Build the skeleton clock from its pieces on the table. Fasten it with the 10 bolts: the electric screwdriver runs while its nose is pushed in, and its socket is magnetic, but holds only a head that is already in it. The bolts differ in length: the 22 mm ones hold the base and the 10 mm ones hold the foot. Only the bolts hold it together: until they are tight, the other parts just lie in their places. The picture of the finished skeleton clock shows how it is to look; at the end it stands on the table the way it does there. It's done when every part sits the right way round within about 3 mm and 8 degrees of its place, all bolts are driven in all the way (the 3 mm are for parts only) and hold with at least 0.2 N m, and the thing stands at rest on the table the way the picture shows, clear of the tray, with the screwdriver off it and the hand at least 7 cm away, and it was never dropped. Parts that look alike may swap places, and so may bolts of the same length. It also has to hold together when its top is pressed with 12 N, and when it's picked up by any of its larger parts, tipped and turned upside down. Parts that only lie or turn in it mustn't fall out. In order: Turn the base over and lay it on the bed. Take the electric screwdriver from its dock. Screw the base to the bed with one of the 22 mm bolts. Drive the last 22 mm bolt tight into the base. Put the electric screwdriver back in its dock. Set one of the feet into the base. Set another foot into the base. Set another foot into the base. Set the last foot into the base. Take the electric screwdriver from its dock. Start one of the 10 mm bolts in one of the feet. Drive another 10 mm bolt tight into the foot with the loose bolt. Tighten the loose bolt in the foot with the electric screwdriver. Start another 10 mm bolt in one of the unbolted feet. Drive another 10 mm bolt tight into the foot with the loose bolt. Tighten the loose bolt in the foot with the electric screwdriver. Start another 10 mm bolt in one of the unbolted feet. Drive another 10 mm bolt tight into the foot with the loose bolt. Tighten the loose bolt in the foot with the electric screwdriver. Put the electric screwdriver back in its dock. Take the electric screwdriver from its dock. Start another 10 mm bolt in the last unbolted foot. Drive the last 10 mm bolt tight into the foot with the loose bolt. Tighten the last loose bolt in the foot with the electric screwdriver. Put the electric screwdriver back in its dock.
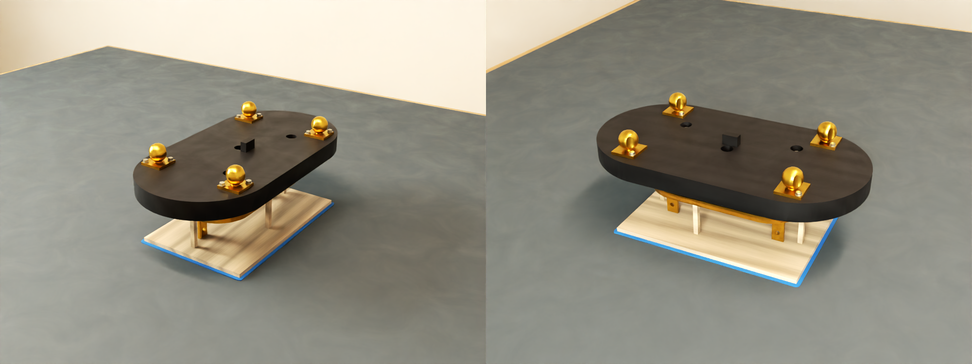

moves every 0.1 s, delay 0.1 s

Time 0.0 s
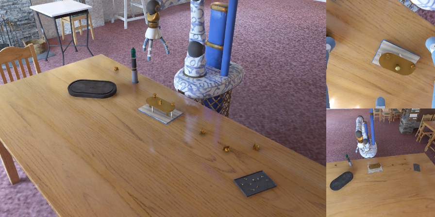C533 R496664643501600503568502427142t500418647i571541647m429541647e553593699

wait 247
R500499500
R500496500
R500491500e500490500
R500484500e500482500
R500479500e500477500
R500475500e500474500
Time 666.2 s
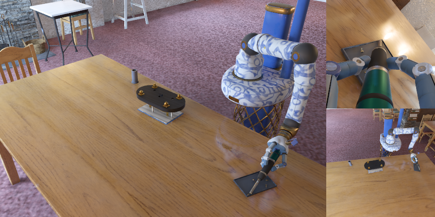C533 R609719484441531425419478555022t500475645i516508645m487505646e647619532

R497500498t501533480i471471471
R497500498499501498500t501533480
R498500498496502495500t501533480
R498500498491505490500t501533480e491503496
R499501498485509483500t501533480
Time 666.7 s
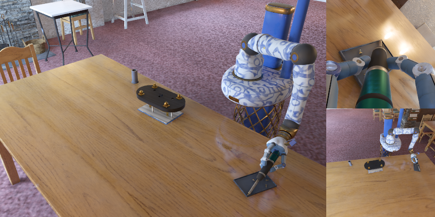C533 R608720483441530426420485558022t500475645i516508645m488506646e646619532

R500502498480511478500t501533480
R500502498478512476500t501533480
R499502498478512475500t501533480
R500501498478512475500t501533480i471472471
R500500498478513475500t501533480e485505495
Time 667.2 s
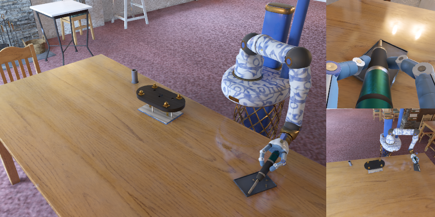C533 R609724484437528428440541569022t500475645i516508645m488506646e640622529

R500500498478513475500t501533480
R499500498478512475500t501533480
R499500498478512475500t501533480
R499499498480511478500t501533480m521485485
R499500498484509482500t501533480e488504497
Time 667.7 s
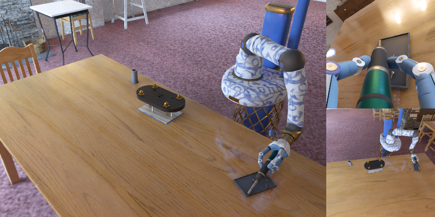C533 R612727483433529432485585550022t500475645i516508645m488506646e634624527

R499500499489507488500t501533480i471472472
R499500499495503495500t501533480
Rt501533480i471472471
Rt501533480
Rt501533480
Rt501533480i471472472
Rt501533480
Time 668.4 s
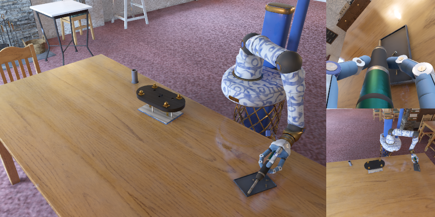C533 R613727482432529433501592539022t500475645i516508645m488506646e631625527

Rt501533480
Rt501533480
Rt501533480
R499499500t501533480
R500498501t501533480
R501498503t501533480i471472471
R504497504t501533480
R508497505t501533480
R511498505t501533480
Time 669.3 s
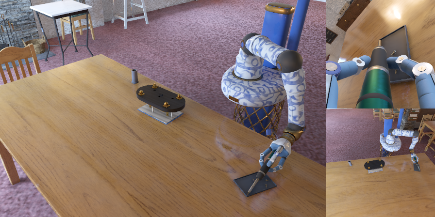C533 R614727483432529433501592539022t500475645i516508645m488506646e631624527

R510499503t501533480
R508499502t501533480
Rt501533480
R502499501t501533480
Rt501533480
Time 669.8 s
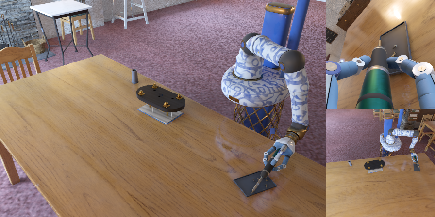C533 R618727484432529433501592539022t500475645i516508645m488506646e634625527

Rt501533480
Rt501533480
Rt501533480
Rt501533480
Rt501533480
Rt501533480
Rt501533480
Rt501533480
Rt501533480
Rt501533480
Rt501533480
Rt501533480
Rt501533480
Rt501533480
Rt501533480
Rt502533480
Rt502533480m521484484
Rt502533480
Rt502533480
Rt502533480
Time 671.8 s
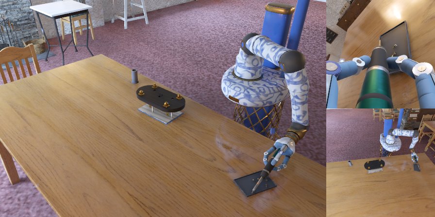C533 R618727484432529433501592539022t500475645i516508645m488506646e634625527

Rt502533480
Rt502533480
Rt502533480
Rt502533480
Rt502533480
Rt502533480
Rt502533480
Rt502533480
Rt502533480
Rt502533480
Rt502533480
Rt502533480
R499497500499501499500t502533480
R497494500499501497500t502533480
R490489501497503493500t502533480
R480483501494505486500t502533480
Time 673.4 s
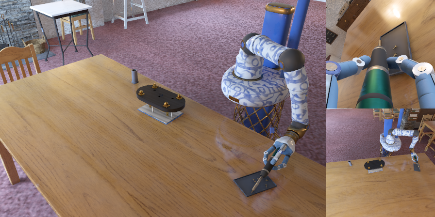C533 R618725484432531433505593538022t500475645i516508645m488506646e633623527

R470479502491508479500t502533480e459467503
R461476503489512473500t502533480
R457474504488515470500t502533480
R456474505487517469500t502533480
R456474507488518470500t502533480
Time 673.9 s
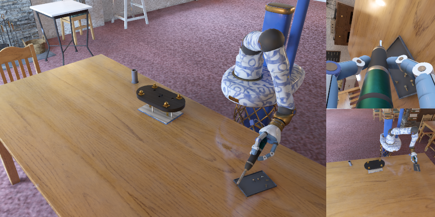C533 R602713485437549439553584513022t500475645i516508645m488506646e610604531

R456474508489519470500t502533480
R457475511490521471500t502533480e452464541
R459477514491522472500t502533480
R461478517491522474500t502533480
R464478520492523475500t502533480
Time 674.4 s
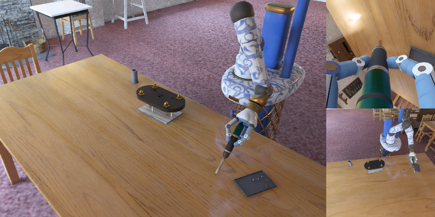C533 R581699489449570450586542470022t500475645i516508645m488505646e584583552

R466479522494523476500t502533480
R468481524494523478500t502533480
R470482526495523479500t502533480
R471483527496523480500t502533480
R473484530497523482500t502533480
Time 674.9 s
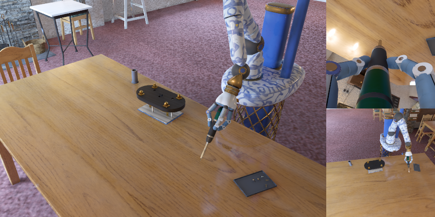C533 R563687501462584460572500431022t500475645i516508645m488505646e577569576

R475485532498523483500t502533480
R477485532499523484500t502533480
R479485532499522485500t502533480
R481487534499521486500t502533480i470472470
R483490536500521487500t502533480e489500535
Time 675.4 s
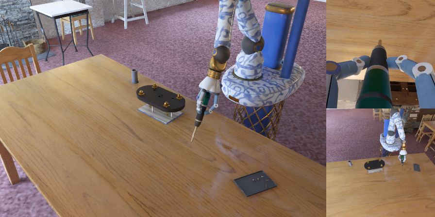C533 R549678518475592470533479408021t500475645i516508645m488505646e582561593

R484490536501520488500t502533480
R484489536501520488500t502533480
R486489536501520489500t502533480i469472469m521485484
R487489536502519490500t502533480
R488489537502518490500t502533480
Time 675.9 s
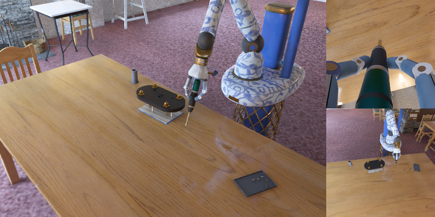C533 R538672538485597479490477403021t500475645i516508645m488505646e581560610

R489491537502518490500t502533480
R489492537503518491500t502533480
R490493537504518492500t502533480
R490494537504518493500t502533480
R489494537504518493500t502533480
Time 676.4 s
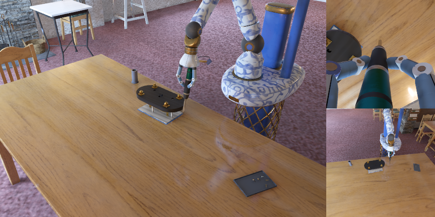C533 R531668560496599487453486413021t500475645i516508645m488505646e585559618

R490493538504518493500t502533480
R491493538504518493500t502533480
R491494537505518494500t502533480
R491495537505517495500t502533480e498503508
R492499532504514496500t502533480
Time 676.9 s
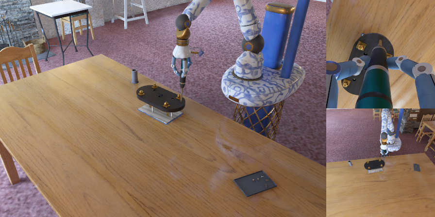C533 R524666582504600494425499434021t500475645i516508645m488505646e587558621

R493503525504511497500t502533480
R496505515503507498500t502533480
R498505506t502533480
R500503501501501500500t502533480
Rt502533480
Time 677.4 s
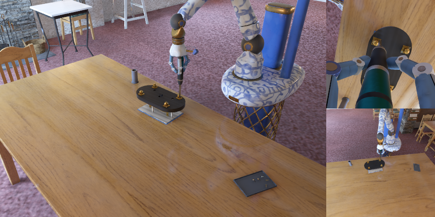C533 R521669593508600497416505445021t500475645i516508645m488505646e584560625

Rt502533480
Rt502533480
Rt502533480
R500499500t502533480
Rt502533480
R500499500500500499500t502533480
Rt502533480
Rt502533480
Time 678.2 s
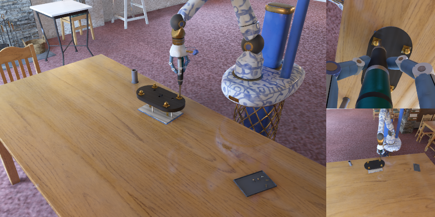C533 R521669592508600498416506446021t500475645i516508645m488505646e583560625

Rt502533480
Rt502533480
Rt502533480
Rt502533480
Rt502533480
Rt502533480
Rt502533480
Rt502533480
Rt502533480
Rt502533480
Rt502533480
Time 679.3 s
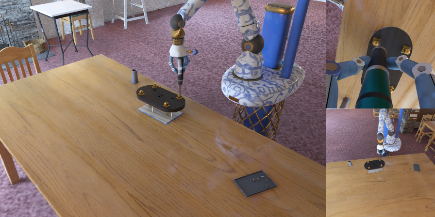C533 R521669592509600498416506446021t500475645i516508645m488505646e583560625

Rt502533480
Rt502533480
Rt502533480
Rt502533480
Rt502533480
Rt502533480
Rt502533480
Rt502533480
Rt502533480
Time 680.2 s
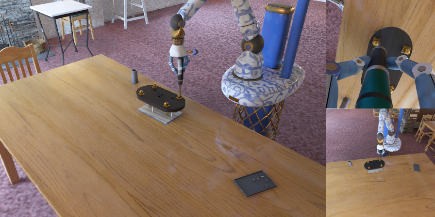C533 R521669592509600498416506446021t500475645i516508645m488505646e583560625

Rt502533480
R499500501t502533480
R499502501t502533480
R499503501t502533480
R500503501t502533480
R500502500t502533480
R500501499t502533480m521486484
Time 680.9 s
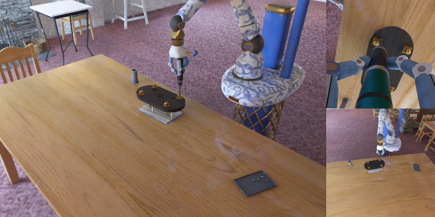C533 R520670593509600498416506446021t500475645i516508645m488505646e582561625

R500500500t502533480
R500500500t502533481i470472470
R500500500t502533480
R500500500t502533481
Rt502533480
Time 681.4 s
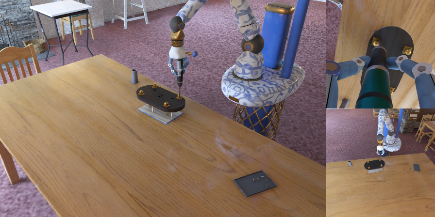C533 R520671593509600498416506446021t500475645i516508645m488505646e582561625

Rt502533480
Rt502533480
Rt502533480
Rt502533480
Rt502533481
Rt502533481
Rt502533480
Rt502533480
Rt502533480
Rt502533480
Rt502533481
Rt502533481
Rt502533480
Rt502533480
Rt502533480
Rt502533480
Rt502533481
Rt502533481
Rt502533480
Rt502533480
Rt502533480
Rt502533481
Rt502533481
Rt502533480
Rt502533480
Rt502533480
Rt502533481
Rt502533481
Rt502533480
Rt502533480
R501499500t502533480
Rt502533481
Rt502533481
Rt502533480
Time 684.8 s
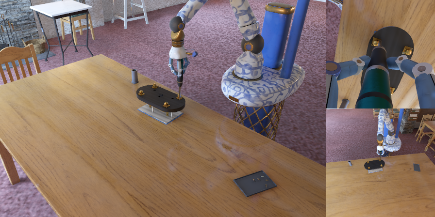C533 R521671593509600498416506446021t500475645i516508645m488505646e582561625

Rt502533480
Rt502533480
Rt502533481
Rt502533481m521485484
Rt502533480
Rt502533480
Rt502533480
Rt502533480
Rt502533480
Rt502533480
Rt502533480
Rt502533480
Rt502533480
Rt502533480
Rt502533480
Rt502533480
Rt502533480
Rt502533480
Rt502533480
Rt502533480
Rt502533480
Rt502533480
Rt502533480
Rt502533480
Rt502533480
Rt502533480
Rt502533480
Rt502533480
Rt502533480
R500499501t502533480
R500500501t502533480
R501501500t502533481
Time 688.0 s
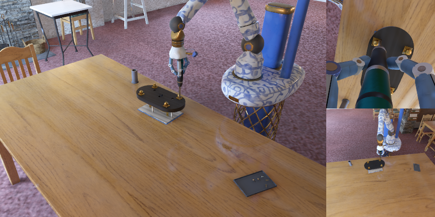C533 R521672593509600498416506446021t500475645i516508645m488505646e582561626

R501502500t502533481
R500502500t502533481
R500502500t502533481
R500503500t502533481
R500504500t502533481
